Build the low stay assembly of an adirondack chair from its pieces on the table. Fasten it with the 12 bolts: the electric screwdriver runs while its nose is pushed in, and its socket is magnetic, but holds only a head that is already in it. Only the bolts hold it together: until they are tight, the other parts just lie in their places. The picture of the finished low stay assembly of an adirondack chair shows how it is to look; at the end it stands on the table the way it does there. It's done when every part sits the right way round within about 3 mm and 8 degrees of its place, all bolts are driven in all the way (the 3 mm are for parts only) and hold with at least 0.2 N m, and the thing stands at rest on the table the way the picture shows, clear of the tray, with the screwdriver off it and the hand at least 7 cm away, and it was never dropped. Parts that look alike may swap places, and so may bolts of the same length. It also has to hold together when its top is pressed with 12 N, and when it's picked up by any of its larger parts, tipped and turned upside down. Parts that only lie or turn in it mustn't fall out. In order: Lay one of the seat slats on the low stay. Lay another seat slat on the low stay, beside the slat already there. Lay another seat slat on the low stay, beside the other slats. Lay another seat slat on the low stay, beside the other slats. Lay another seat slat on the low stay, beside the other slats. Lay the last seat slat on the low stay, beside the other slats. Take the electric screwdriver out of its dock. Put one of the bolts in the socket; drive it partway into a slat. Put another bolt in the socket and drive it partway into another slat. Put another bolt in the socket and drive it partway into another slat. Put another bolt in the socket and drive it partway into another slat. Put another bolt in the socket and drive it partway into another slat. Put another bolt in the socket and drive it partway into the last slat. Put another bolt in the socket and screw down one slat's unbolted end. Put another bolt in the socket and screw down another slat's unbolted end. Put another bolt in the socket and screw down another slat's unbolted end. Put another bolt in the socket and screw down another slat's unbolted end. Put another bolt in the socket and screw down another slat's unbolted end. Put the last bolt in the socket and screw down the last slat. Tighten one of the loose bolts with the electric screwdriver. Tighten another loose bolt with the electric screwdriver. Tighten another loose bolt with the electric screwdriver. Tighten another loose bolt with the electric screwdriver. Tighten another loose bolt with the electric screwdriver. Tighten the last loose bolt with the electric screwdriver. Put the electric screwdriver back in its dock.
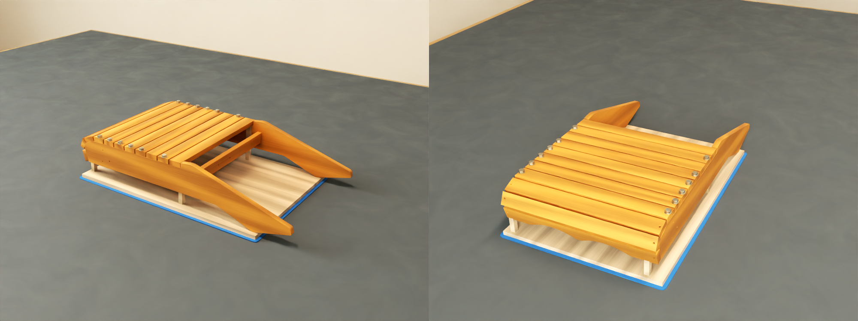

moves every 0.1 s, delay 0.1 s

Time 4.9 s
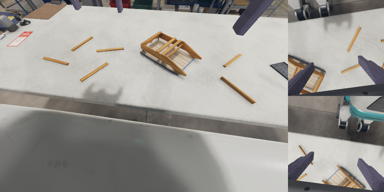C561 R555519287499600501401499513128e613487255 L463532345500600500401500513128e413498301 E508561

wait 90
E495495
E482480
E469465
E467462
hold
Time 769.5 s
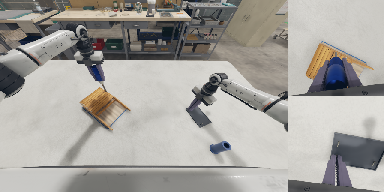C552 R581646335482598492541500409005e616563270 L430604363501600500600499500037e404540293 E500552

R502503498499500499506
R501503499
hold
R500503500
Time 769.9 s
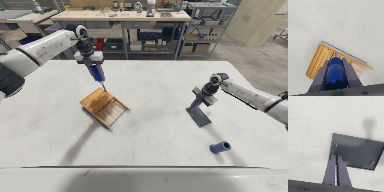C552 R582646334483598491541499409010e616563270 L430604363501600500600499500037e404540293 E500552

hold
R500497500
R499494500501501499500
R497492499502501496500
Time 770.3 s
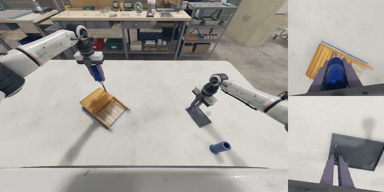C552 R582646334483598491541499409011e616563269 L430604363500600499600500500037e404540293 E500552

R494493498503500492500
R495495499503500492500
R496496499503500494500
R498498499
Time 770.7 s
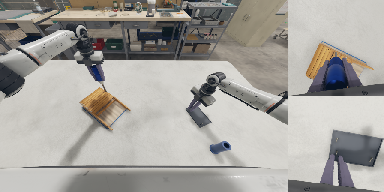C552 R580643333492600495541499409011e617561269 L430604363501600499600499500037e404540293 E500552

R499499500500500499500
R500500501500500499500
hold
hold
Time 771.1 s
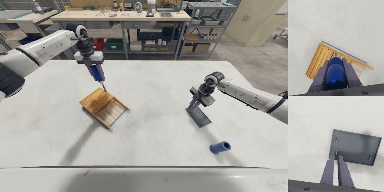C552 R579642333495600497541499409011e617561269 L430604363500600499600500500037e404540293 E500552

hold
hold
hold
hold
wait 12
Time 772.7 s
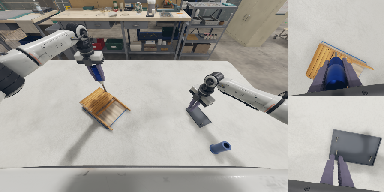C552 R579642333495600497541499409011e617561269 L430604363500600499600500500037e404540293 E500552

hold
hold
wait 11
R501503501
R502505501
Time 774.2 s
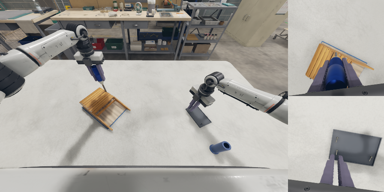C552 R579642333495600497541499409011e617561269 L430604363500600499600500500037e404540293 E500552

R501507501
R501507502500501500500
R501507501
R500507501
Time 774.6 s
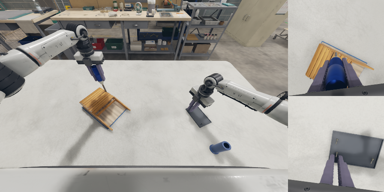C552 R580645333495600497540499408011e617562269 L430604363500600499600500500037e404540293 E500552

R499506501
R499505501
R500504500
R501503500
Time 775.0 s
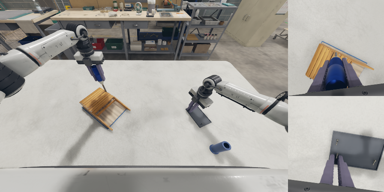C552 R580647334495600497540499408011e616563269 L430604363500600499600500500037e404540293 E500552

hold
hold
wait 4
Re497508496
hold
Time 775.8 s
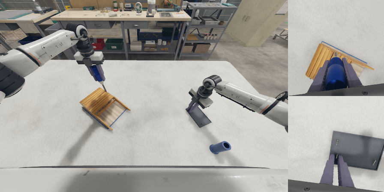C552 R580647334495600497540500408011e616563269 L430604363501600500600499500037e404540293 E500552

hold
hold
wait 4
R500502500499500500489
hold
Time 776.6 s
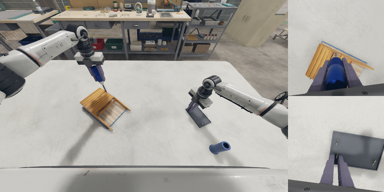C552 R580648334495600497540500408011e615566269 L430605363501600500600499500037e404540293 E500552

hold
hold
R501502499500500500500
hold
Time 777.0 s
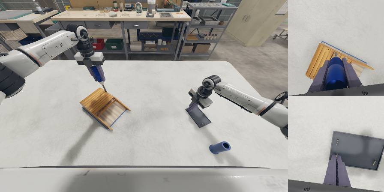C552 R580648334495600497540499408002e615566269 L430605363501600500600499500037e404540293 E500552

hold
hold
hold
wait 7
R500501499 L500503501
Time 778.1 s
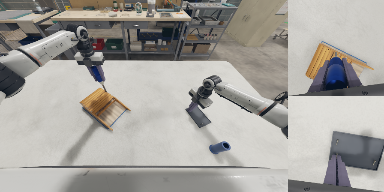C552 R580648334495600497540500408002e615566269 L430605363501600500600499500037e404540293 E500552

R500498499 L500500501
R496490498500495503500 L501492499
R488481496501487507500 L504481497
R480480492503479510500 L513475490
